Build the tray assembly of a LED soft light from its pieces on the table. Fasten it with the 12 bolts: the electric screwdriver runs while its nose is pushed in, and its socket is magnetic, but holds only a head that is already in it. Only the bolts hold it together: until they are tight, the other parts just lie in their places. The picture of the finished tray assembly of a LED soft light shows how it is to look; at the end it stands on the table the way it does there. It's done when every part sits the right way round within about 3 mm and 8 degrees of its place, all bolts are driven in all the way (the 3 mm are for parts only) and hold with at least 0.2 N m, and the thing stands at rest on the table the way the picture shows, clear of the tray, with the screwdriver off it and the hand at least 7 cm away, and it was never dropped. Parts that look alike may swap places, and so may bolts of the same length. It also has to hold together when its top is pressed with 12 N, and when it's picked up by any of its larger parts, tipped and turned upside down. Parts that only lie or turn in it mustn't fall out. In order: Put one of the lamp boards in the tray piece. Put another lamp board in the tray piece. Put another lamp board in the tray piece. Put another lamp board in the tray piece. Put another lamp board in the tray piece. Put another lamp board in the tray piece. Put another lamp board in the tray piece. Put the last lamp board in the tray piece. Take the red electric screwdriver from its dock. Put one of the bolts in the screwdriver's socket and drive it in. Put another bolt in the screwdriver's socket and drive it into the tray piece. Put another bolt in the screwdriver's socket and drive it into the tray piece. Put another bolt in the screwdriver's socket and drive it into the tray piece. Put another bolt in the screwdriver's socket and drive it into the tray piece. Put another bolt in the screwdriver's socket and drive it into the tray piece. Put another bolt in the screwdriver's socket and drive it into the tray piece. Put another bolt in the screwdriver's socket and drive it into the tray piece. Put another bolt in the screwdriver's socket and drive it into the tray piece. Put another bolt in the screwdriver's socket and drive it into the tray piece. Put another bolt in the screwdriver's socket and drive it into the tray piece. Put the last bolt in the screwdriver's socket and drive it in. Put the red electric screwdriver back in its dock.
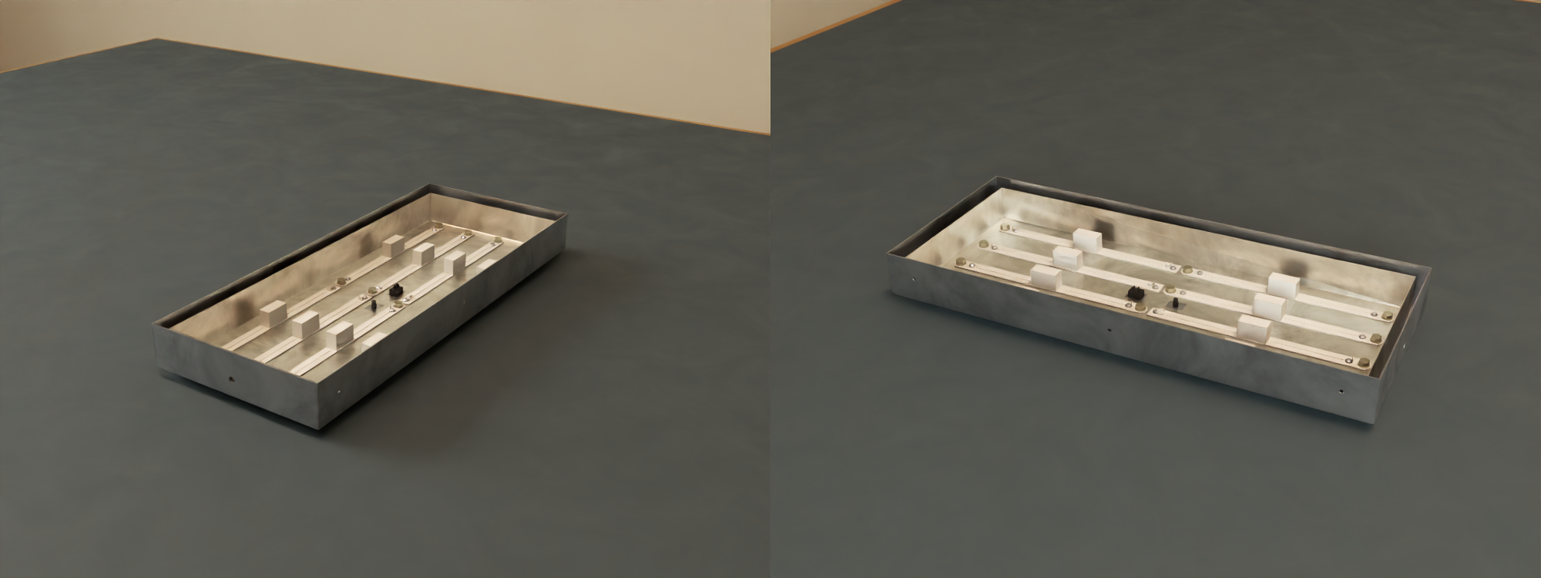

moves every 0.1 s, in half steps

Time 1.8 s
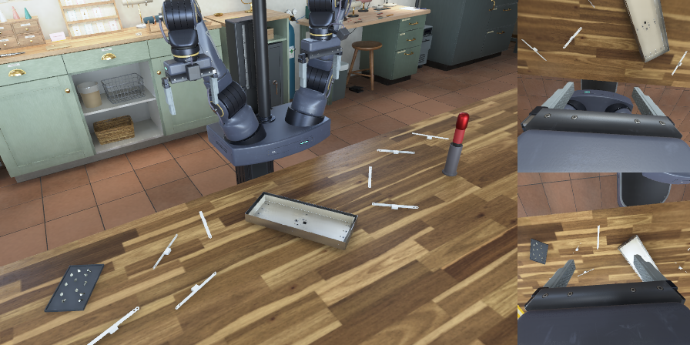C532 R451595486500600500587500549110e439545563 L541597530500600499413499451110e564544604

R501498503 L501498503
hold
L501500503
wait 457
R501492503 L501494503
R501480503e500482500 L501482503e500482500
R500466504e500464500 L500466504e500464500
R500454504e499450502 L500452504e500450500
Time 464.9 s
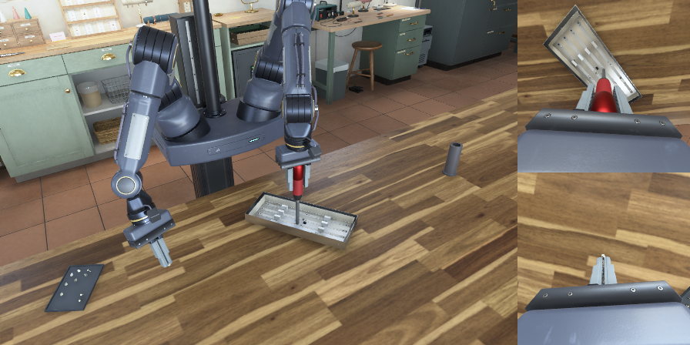C532 R436673422532591474435501424002e438552469 L519650468499600500405499468035e522539525

R618490524478444469500
R616488523481446466500e488516487
R615490525484446465500
R618494524486446464500 L502508501
R610496521491448464500
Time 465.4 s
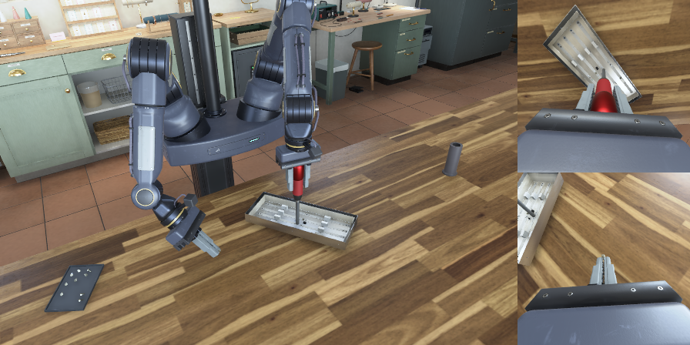C532 R467671429568572487480501402002e435556465 L519650467499600501405499468035e522539525

R606498520497448464500e513564473
R608502520499448465500
R611502525502448464500
R609500525505450465500 L500506504
R597500522508456469500e534590486 L498506504
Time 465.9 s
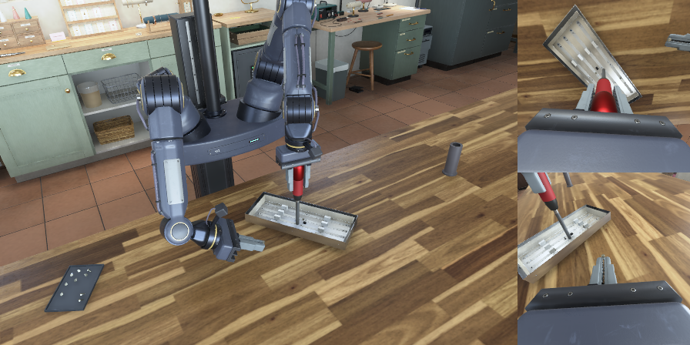C532 R496672434585546526528502404002e440575459 L519650468499600500405499468035e522539525

R584500521507460473500 L499506502
R562498519506468479500
R538498513503480486500
R519498508501490492500
L499508502
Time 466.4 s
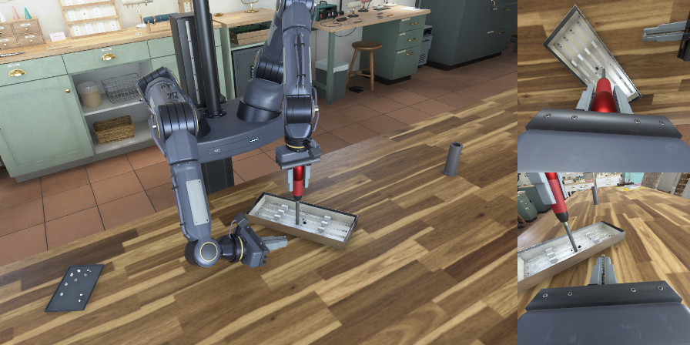C532 R508672437583532545548500412002e445592457 L519650468499600500405499468035e522539525

hold
hold
hold
hold
hold
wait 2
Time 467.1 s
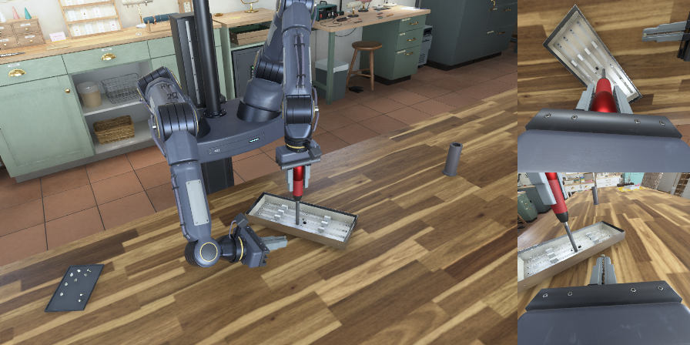C532 R508672437583532545548500412002e445592457 L519650468499600500405499468035e522539525

L502508501
hold
hold
L499500502
L498492504
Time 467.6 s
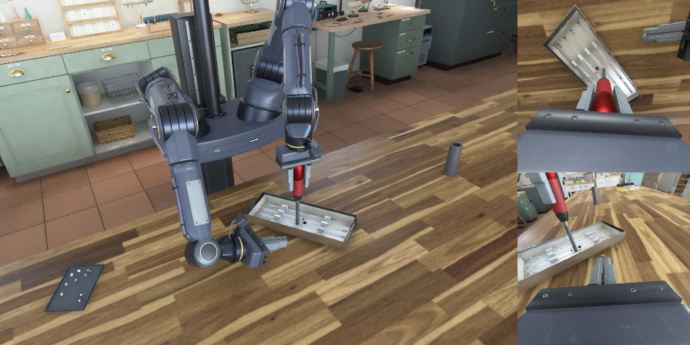C532 R508672437583532545548500412002e445592457 L519649468499600501405499468035e522539525

L498492504
R501498503
hold
hold
hold
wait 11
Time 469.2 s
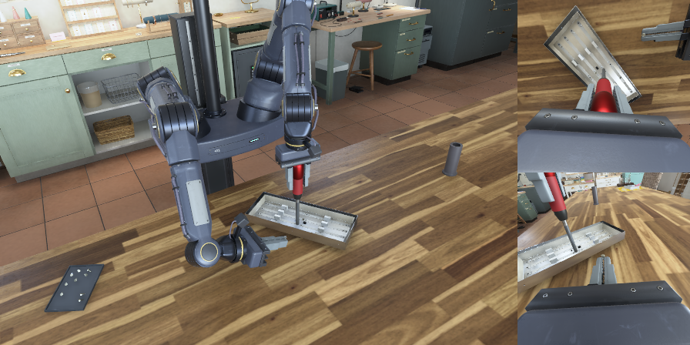C532 R508672437583532545548500412002e445592457 L519649468499600500405499468035e522538525

L497498497503500497500
L493500491511500494500
L490502483519500490500
L487502478525500486500
L487506473528500485500
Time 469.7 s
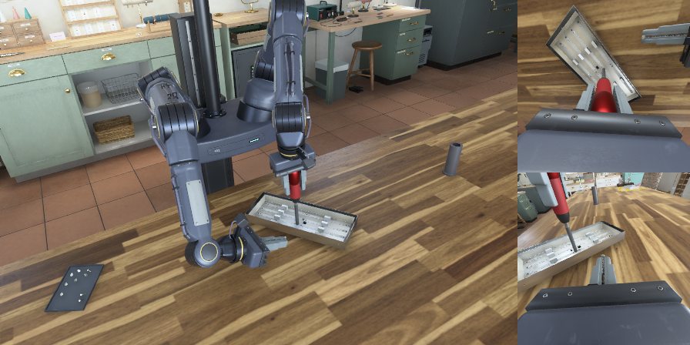C532 R508672437583532545548500412002e445592457 L516649463507598516406512469035e516545518

L486508471530502484500
L486510475526502485500
L488508482518500488500
L494504489512500492500
L498496495507500494500
